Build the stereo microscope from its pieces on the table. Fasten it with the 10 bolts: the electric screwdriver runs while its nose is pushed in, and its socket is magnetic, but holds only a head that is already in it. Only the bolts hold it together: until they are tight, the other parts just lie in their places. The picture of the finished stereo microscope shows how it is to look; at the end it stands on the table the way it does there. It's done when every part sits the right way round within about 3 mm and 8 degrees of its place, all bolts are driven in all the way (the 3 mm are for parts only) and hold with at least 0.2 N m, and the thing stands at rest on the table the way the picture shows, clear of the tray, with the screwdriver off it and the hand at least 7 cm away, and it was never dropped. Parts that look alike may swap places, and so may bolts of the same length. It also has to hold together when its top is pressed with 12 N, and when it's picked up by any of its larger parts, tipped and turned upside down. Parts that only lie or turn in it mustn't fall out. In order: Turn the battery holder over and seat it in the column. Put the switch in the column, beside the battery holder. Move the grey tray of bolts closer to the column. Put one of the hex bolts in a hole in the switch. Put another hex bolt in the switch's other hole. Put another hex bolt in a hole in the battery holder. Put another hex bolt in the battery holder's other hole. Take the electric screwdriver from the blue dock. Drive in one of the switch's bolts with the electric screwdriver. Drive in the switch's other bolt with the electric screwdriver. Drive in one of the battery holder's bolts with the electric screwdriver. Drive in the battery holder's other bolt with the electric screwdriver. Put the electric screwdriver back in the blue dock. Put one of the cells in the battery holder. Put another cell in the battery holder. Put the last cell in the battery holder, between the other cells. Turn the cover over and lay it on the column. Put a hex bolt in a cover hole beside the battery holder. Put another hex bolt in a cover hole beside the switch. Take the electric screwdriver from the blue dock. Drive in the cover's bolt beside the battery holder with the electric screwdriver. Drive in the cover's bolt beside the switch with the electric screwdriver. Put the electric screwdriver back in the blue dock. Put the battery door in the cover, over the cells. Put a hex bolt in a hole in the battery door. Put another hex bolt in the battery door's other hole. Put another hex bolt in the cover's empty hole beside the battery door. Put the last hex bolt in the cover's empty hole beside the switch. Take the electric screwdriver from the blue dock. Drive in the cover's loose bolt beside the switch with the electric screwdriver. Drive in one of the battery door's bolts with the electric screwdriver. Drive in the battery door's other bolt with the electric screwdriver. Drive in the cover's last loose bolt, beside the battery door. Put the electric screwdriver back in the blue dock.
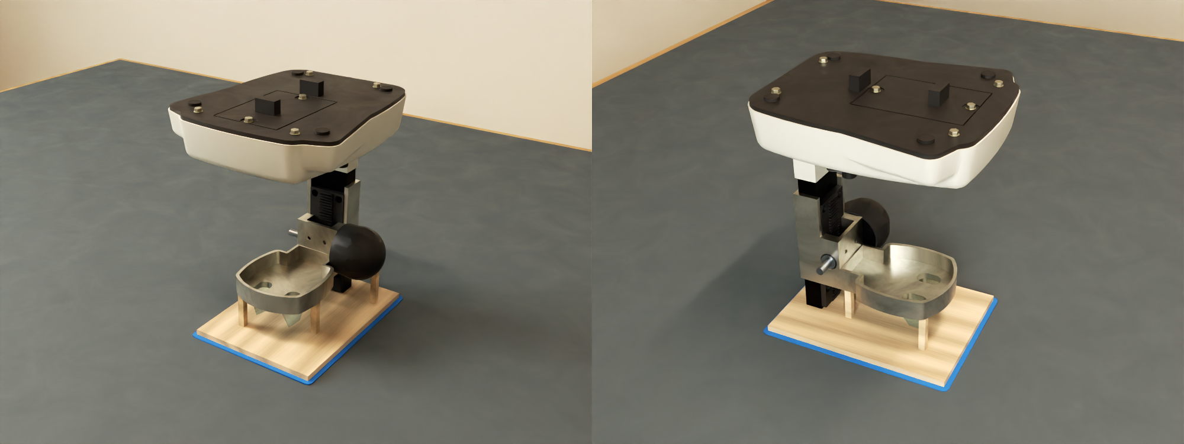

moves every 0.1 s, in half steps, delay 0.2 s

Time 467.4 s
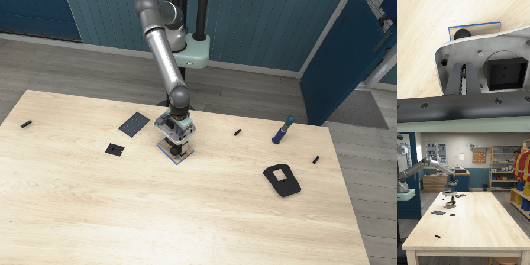C555 R497710391499600499429500570006e462614466

R500502500
hold
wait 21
R500504500
R500508500e495514499
R500512500
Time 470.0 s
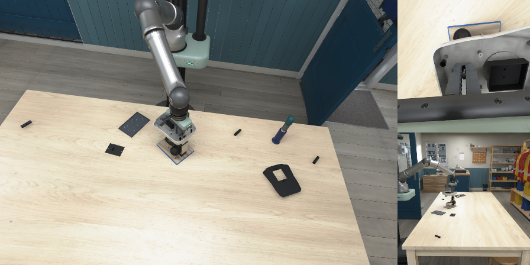C555 R497710391500600500429500570006e461614465

R500510500
R500506500
hold
hold
hold
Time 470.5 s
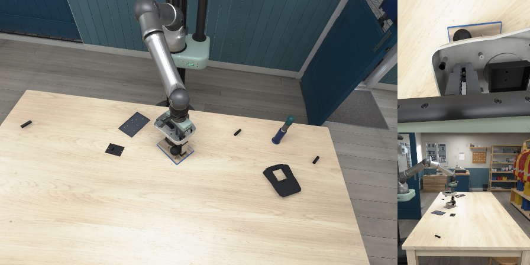C555 R496712391500600499428500570006e461616465

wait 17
R500502500502500499514
R500502500502500499504
hold
hold
hold
hold
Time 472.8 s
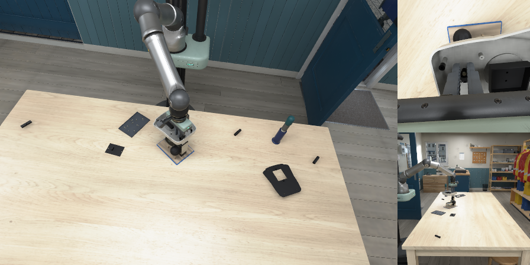C555 R497713391500600500429500570010e460617465

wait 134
R500498500
R500496500
R498490501
R498484501
R495472503500498500500
R486462508500496500505
R467454522500494500500
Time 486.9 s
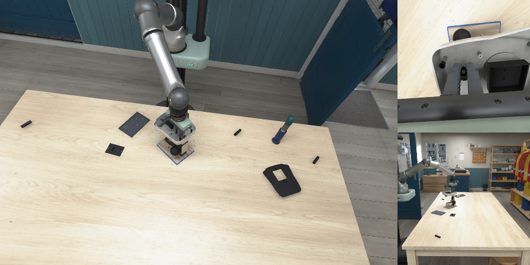C555 R496710391500600500429500570010e460616465

R446450534498492501500
R429456545498490501497
R421466552500490500500
R418476554500490500500
R418484554500490500500
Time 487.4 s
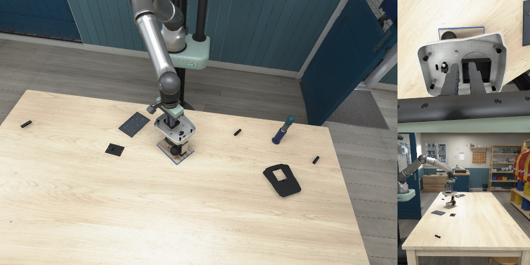C555 R483698400499600499423500564012e450602479

R420494553500490500500
R418504554500490500500
R418514554500490500500e461490551
R421524552500490500500
R425538549500490500500
